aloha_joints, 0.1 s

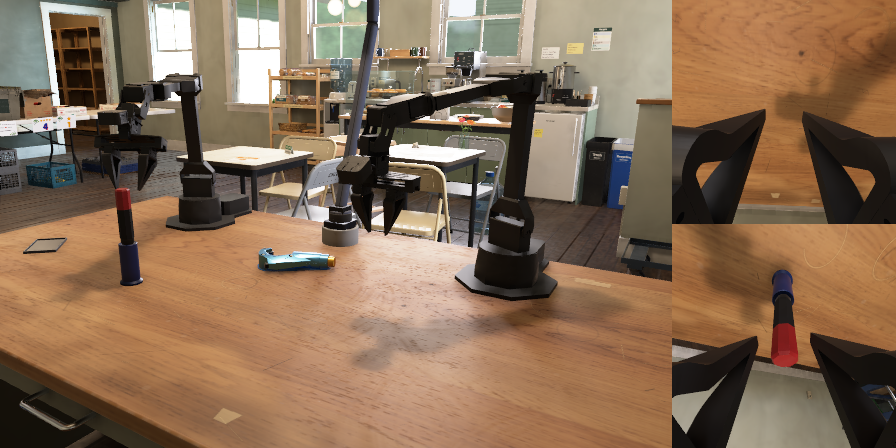R joints 29 9 83 -1 65 3, 487 -236 215, 35 18 -92, -45 89 0, 48. L joints 28 -2 103 0 79 28, 365 308 172, 1 -1 -100, 0 100 -1, 34. Camera 1244 776 450, -81 -52 -26, -54 84 0
[0.488, -0.040, 1.792, 0.003, 1.378, 0.484, 0.51, 0.507, 0.163, 1.448, -0.016, 1.131, 0.046, 0.72]

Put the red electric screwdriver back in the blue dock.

done
